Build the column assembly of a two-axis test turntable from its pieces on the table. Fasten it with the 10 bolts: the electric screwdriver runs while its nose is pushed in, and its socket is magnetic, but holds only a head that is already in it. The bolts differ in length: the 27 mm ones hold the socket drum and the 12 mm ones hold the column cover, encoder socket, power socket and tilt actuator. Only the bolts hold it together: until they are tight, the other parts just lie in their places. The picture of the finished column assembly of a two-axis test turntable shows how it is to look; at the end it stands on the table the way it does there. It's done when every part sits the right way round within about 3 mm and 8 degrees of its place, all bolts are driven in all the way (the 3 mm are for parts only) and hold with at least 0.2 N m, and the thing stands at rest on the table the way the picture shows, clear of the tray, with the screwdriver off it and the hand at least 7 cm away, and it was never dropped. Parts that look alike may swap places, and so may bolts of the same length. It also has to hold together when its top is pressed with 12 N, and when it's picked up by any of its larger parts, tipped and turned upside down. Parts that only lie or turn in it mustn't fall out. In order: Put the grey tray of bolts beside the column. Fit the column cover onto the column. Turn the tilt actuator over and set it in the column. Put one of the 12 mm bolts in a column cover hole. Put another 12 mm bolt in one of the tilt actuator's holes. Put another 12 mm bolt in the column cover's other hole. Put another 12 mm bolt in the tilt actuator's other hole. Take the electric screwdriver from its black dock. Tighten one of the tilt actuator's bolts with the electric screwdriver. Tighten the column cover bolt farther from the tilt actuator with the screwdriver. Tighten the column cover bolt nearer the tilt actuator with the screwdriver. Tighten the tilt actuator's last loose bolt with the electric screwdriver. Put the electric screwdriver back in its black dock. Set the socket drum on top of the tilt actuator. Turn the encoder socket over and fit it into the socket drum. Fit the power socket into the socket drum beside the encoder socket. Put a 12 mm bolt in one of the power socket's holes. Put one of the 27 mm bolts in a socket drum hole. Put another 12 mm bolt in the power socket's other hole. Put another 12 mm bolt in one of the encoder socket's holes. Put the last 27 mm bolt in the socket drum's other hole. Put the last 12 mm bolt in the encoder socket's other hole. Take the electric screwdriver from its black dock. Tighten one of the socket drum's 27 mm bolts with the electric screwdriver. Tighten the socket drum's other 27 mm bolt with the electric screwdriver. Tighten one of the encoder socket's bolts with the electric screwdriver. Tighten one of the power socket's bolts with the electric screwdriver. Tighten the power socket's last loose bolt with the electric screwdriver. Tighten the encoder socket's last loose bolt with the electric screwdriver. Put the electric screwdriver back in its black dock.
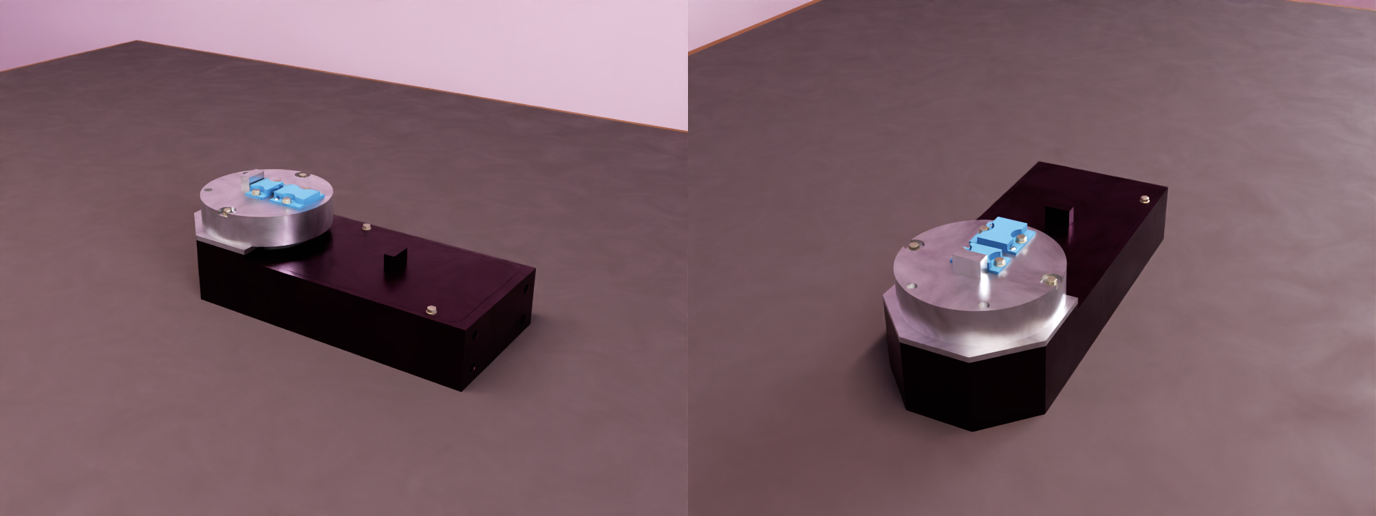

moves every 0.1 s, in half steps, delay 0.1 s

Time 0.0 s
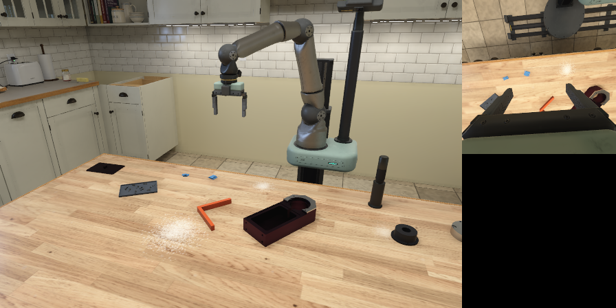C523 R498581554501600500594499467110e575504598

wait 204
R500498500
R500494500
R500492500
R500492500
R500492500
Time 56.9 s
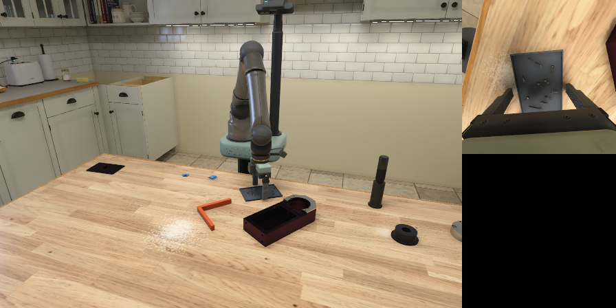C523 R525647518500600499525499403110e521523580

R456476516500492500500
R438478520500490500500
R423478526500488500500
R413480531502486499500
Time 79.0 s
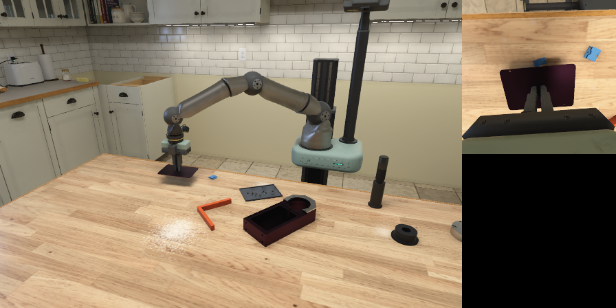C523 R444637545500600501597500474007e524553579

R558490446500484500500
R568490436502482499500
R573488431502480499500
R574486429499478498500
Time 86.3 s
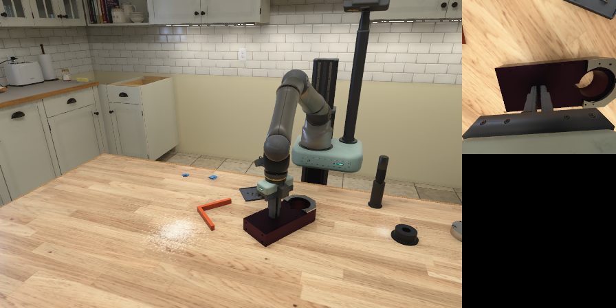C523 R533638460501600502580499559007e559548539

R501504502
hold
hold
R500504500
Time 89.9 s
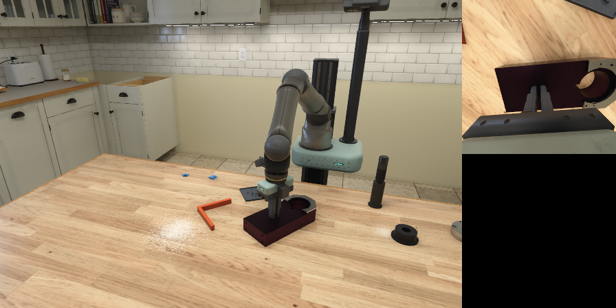C523 R533639460500600501580500559007e560547540

hold
hold
hold
hold
hold
R498504501
hold
hold
R498504501500500500500
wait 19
R499502503
R499502503500500500516
hold
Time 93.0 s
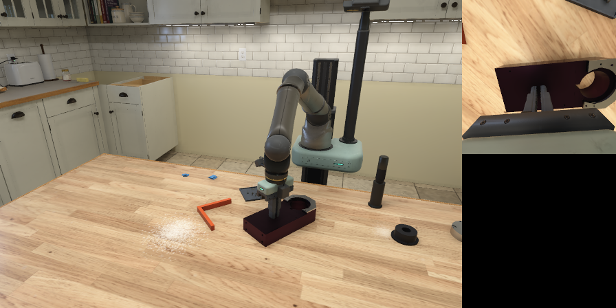C523 R533639460500600501580500559019e560547540

R500502500
hold
hold
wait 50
R500496500
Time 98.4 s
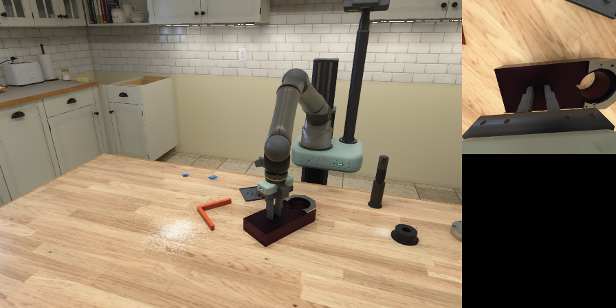C523 R533639460500600501580500559023e560547540

R500492500
R504486500
R509482500
R521476496
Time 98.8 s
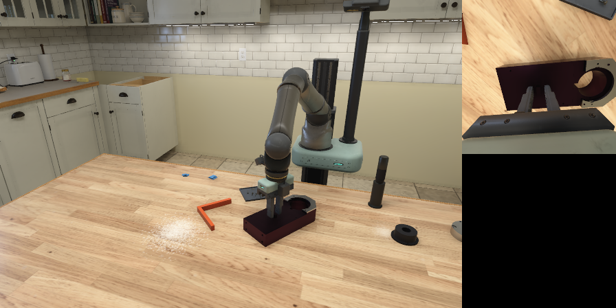C523 R534635460499600501580500559023e560545540

R535472493
R551472490
R568474488
R582478485
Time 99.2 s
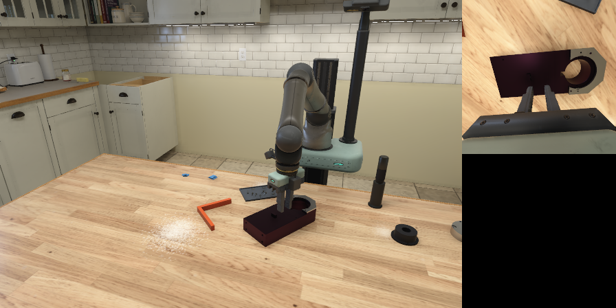C523 R547629458499600501580500559023e566541540

R588480484
R593486484e533486494
R595486483
R595490483
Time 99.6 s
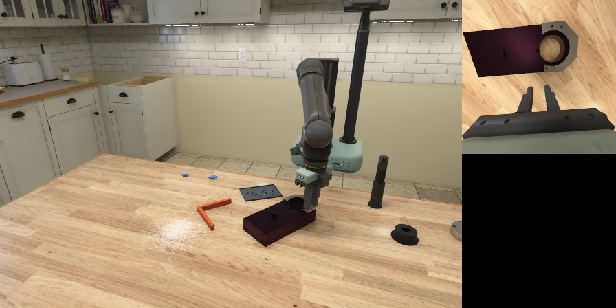C523 R568626454499600501580500559023e575537539

R596492482
R597492484
R596492485
R596494485
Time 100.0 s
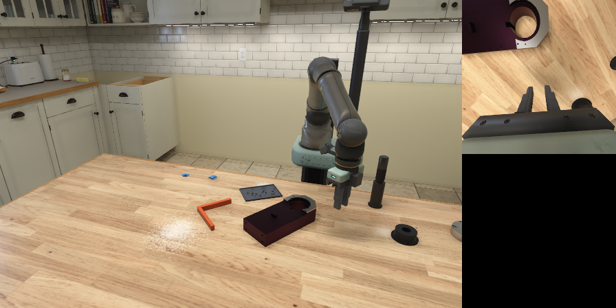C523 R589624451499600501580500559023e585537536

R595496483499500498500
R595496483
R595498483
R596500482
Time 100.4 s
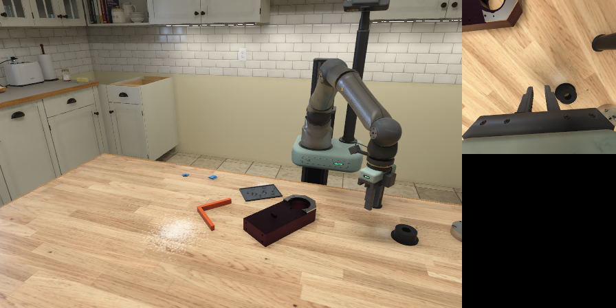C523 R608624447500600501581499559023e595539532

R592498482
R582496485
R570498487
R552498492
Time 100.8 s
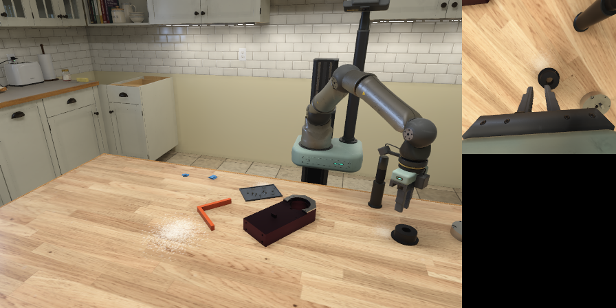C523 R627623444500600501581499559023e605544528

R533498494
R514498497
R506502499
hold
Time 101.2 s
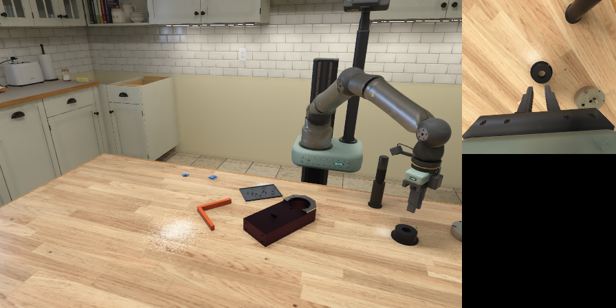C523 R631623443500600501580499559023e607545528

R500500500
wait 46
R500500500500498500500
R500502500503494501500
R499504503507486505540
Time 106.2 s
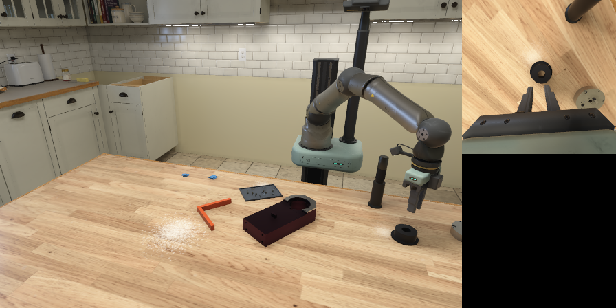C523 R631623443500600502579499561023e607546527

R500506504509478509540
R500508504511470512540
R500512504515460517528
R502514504516456519500
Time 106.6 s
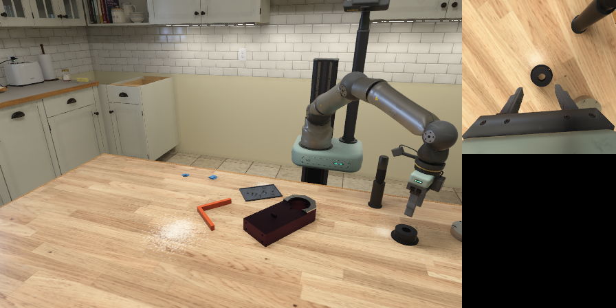C523 R631624444491599508566500575080e612552524

R499512503514456522500
R497510504512456523500
R498510505510456524500
R497510504508454525500
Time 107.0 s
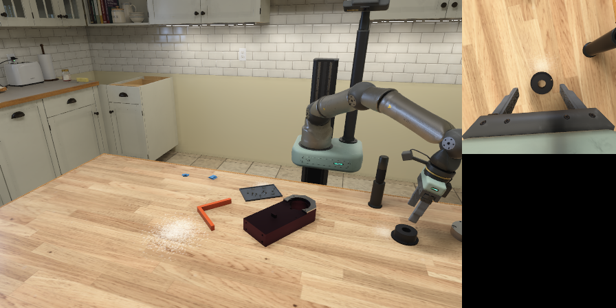C523 R631627445469594511532499595084e620558522

R499510503506454524500
R500510500504456525500
R500508500502456526500
R500510500499454525500
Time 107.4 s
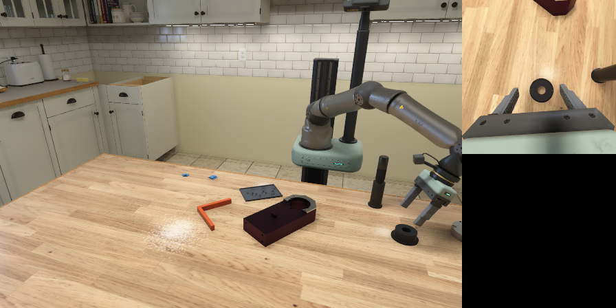C523 R631629445451587502502499600084e625555525

R501510502497454524500
R499510503493456526500
R500510500492456524500e513466525
R500510500491454522500
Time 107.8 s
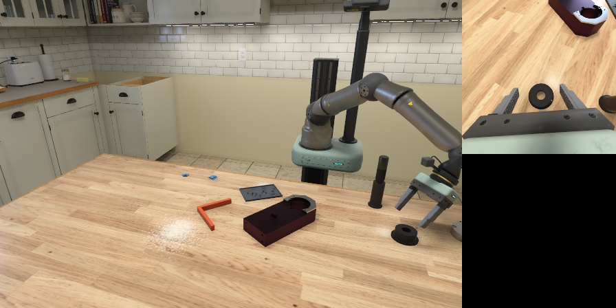C523 R631632445438576479467499595084e629548530

R502512499489454522500
R504510500486456521500
R502512499485458519500
R502514499485460519500
